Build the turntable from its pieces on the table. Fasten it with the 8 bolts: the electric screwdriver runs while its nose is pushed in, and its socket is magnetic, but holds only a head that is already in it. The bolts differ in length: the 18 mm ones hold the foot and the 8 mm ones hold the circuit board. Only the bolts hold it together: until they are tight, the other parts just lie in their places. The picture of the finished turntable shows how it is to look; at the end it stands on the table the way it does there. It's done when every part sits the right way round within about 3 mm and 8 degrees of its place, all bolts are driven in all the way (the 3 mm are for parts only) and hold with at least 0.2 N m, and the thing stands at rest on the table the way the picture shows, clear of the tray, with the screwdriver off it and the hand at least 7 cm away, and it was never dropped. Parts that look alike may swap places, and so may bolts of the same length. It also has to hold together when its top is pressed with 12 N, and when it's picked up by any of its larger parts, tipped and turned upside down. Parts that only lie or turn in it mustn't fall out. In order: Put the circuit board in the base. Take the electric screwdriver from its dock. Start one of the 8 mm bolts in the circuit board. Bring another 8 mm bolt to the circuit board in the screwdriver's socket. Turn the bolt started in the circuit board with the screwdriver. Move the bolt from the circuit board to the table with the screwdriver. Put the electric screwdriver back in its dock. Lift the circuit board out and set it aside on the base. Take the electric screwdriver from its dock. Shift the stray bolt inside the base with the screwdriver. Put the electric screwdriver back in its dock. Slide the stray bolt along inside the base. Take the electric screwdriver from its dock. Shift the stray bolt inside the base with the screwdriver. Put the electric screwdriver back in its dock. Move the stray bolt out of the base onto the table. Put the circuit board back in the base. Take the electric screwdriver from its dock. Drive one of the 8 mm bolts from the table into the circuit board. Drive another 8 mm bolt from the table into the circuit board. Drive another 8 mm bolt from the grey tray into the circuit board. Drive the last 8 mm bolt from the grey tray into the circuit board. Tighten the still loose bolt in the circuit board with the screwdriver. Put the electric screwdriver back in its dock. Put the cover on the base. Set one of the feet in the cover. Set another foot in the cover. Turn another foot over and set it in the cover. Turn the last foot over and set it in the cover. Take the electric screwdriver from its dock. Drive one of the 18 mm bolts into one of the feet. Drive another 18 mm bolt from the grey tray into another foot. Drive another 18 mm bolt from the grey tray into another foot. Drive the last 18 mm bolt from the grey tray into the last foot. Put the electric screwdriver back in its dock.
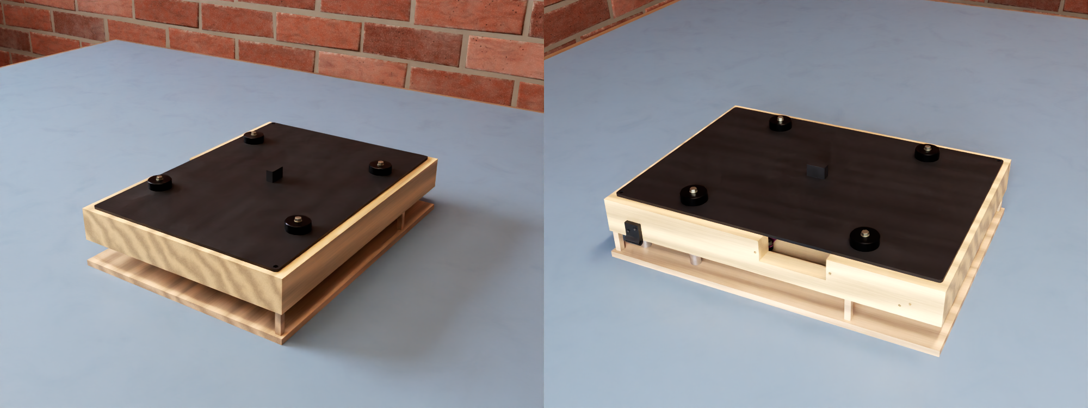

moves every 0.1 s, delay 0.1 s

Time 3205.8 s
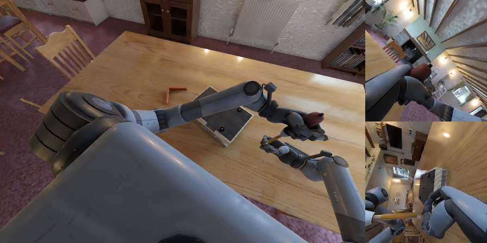C562 R587629291405469506489549586000t518538607i524550609m506545567r487541560e601596192 L590581276510498401401501490000t537442605i524463570m506464570r488468564e474608306 E535562

R499493499500503502500m500499501 Li500491486m501492489r500490491
R500494499 Li500491486m501492489r500490491
R500495501 Li500491486m501492488r500490491
R500497502 Li500491486m501492488r500490491
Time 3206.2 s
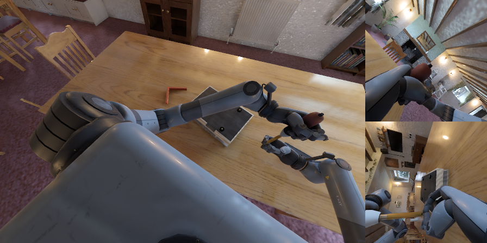C562 R587626291406467508490549586000t518538607i524550609m506544568r487541560e601596190 L590581276510498401401501490000t537442605i524463570m506464570r488468564e475608307 E535562

R499498501 Li500491486m501492489r500490491
R498498501 Li500491486m501492489r500490491
R497498500 Li500491486m501492489r500490491
R497499500 Li500491486m501492489r500490491
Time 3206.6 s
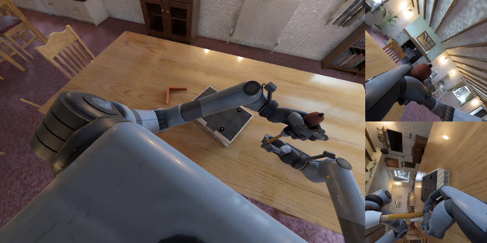C562 R586626291406467508490549586000t517539607i524550609m506544568r487541560e601596190 L590581276510498401401501490000t537442605i524463570m506464570r488468564e475608307 E535562

R497499500 Li500491486m501492489r500490491
R497499500500500499500 Li500491486m501492489r500490491
R499498500499500494500e506492496 Li500491486m501492489r500490491
R501498500499500489500 Li500491486m501492489r500490491
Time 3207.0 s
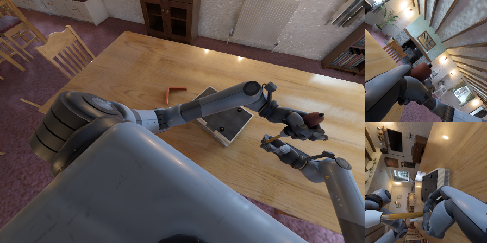C562 R586626291405469508491550586000t517539607i524550609m506544568r487541560e600596189 L590581276510498401401500490000t537442605i524463570m506464570r488468564e474608307 E535562

R502497500499500488500 Li500491486m501492489r500490491
R502497500499500489500 Li500491486m501492489r500490491
R502497500500500490500 Li500491486m501492489r500490491
R502498500500500492500 Li500491486m501492489r500490491
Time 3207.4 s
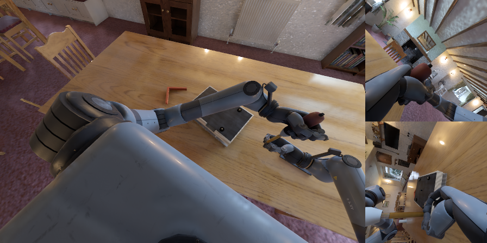C562 R587626291401488508501552586000t517539607i524550609m506544568r487541560e604590186 L590580276510499401401501490000t537442605i524463570m506464570r488468564e474608307 E535562

Li500491486m501492488r500490491
Li500491486m501492488r500490490
R500499500 Li500491486m501492489r500490490
Li500491486m501492489r500490491
Li500491486m501492489r500490491
Li500491486m501492489r500490491
Li500491486m501492489r500490491
Li500491486m501492489r500490491
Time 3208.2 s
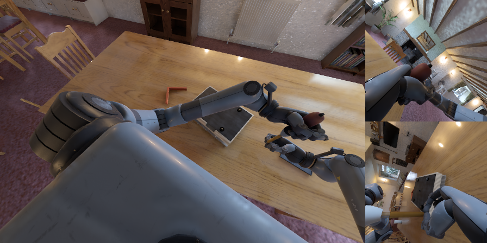C562 R587626291401491508502552585000t517539607i524550609m506544568r487541560e605589186 L590580276510499401401501490000t537442605i524463570m506464570r488468564e475608307 E535562

R499500499m500501499 Li500491486m501492489r500490491
Rt501501499i500497498 Li500491486m501492489r500490491
R500500499i500498499 Li500491486m501492489r500490491
Rt501500500m500500501r500500501 Li500491486m501492489r500490491
R500500500i500499499m500499502 Li500491486m501492488r500490490
